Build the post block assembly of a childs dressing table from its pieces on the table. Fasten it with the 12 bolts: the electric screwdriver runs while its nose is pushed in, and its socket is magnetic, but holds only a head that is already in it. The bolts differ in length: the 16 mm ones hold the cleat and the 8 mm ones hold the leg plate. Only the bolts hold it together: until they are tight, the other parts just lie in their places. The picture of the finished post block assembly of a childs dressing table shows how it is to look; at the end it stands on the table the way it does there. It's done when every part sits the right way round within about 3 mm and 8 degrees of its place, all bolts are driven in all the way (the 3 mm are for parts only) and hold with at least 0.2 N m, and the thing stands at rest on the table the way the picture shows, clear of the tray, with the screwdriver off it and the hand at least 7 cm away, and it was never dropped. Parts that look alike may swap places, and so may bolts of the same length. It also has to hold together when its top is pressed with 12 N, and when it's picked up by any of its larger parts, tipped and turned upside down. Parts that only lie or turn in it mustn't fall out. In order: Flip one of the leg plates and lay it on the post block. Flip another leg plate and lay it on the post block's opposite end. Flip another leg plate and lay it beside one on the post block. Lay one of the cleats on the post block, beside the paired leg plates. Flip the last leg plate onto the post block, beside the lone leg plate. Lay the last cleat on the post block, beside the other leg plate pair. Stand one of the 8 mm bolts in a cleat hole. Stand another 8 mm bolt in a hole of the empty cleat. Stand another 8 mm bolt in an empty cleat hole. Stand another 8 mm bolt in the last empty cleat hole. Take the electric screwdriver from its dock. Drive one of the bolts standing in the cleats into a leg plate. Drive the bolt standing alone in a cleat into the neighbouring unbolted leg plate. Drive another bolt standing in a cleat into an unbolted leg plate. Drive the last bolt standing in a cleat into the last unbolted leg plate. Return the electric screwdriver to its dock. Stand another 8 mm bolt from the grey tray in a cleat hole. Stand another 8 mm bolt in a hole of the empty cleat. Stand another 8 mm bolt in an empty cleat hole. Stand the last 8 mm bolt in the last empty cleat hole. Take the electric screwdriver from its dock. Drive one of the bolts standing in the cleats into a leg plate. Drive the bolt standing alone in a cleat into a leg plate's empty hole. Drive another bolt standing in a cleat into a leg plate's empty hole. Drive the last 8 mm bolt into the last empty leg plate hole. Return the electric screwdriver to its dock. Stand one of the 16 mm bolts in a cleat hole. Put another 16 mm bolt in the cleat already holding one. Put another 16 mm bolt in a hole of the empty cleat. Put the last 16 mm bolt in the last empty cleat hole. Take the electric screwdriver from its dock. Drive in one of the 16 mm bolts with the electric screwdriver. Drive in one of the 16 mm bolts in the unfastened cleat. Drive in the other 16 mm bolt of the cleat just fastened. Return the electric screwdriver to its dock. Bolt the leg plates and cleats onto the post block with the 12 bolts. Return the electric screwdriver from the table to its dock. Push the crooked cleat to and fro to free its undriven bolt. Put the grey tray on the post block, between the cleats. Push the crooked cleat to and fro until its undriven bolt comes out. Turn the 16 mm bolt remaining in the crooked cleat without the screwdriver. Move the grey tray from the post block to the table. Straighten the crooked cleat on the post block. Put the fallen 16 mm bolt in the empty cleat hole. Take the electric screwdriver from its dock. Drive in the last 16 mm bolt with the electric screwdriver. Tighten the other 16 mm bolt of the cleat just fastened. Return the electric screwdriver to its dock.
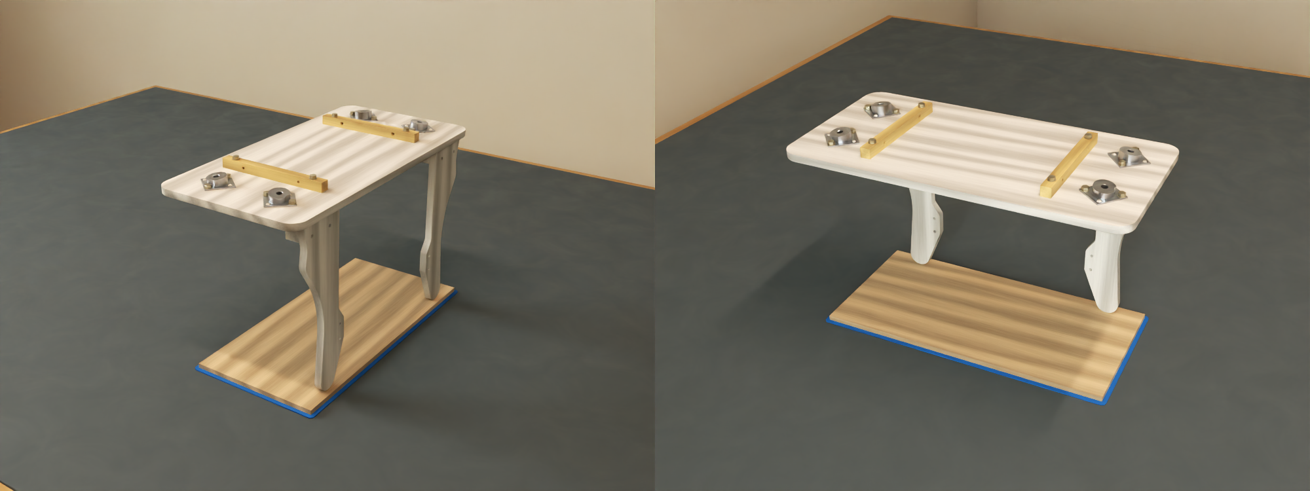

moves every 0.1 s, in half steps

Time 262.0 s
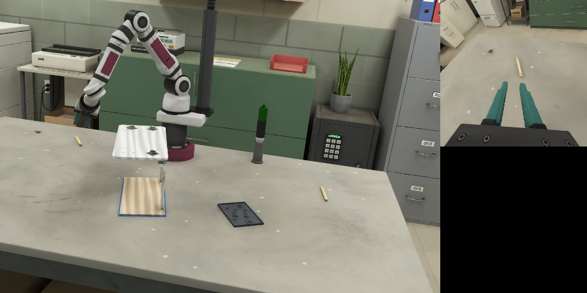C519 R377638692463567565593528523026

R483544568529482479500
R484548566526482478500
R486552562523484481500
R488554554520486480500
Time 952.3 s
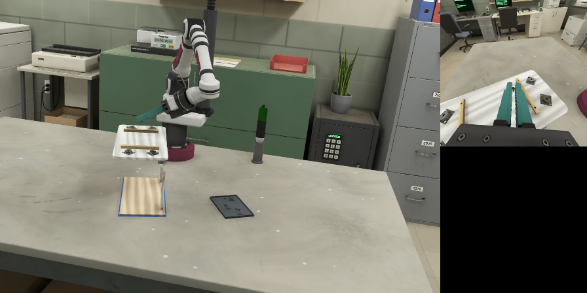C519 R443605618416548523533512594006

R453504530521510522500
R465512523518508517500
R478520514511504512500
R489522508506502505500
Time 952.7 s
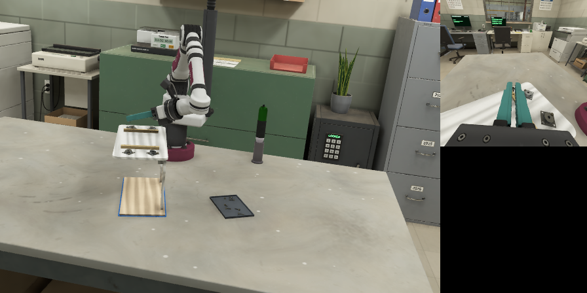C519 R435607623412534533537505593006

R497518502
R500514500
hold
hold
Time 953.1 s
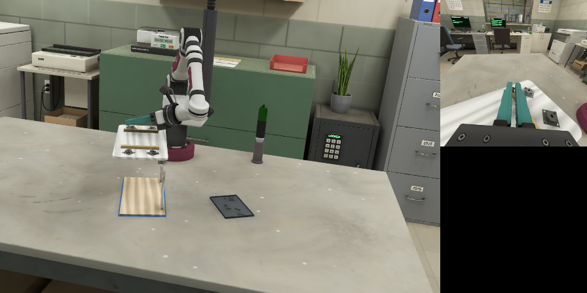C519 R434610623412533534537505593006

hold
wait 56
R498500501
R498502501497502502500
R497504502495502504500
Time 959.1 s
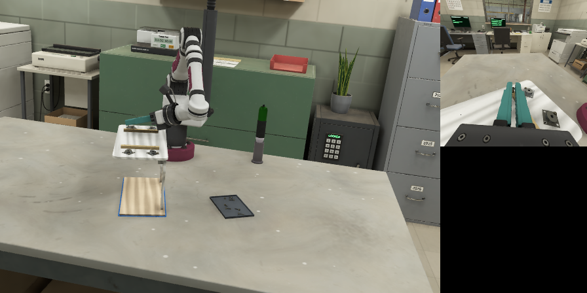C519 R434610623412533534537505593006

R497508502492502503500
R497508502494502502500
R498508501
R498508501
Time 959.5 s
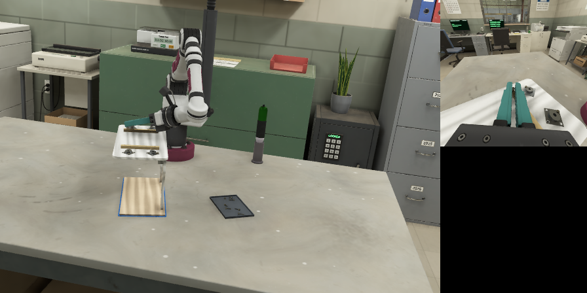C519 R434612624412532534539510592006

hold
R501504502
hold
hold
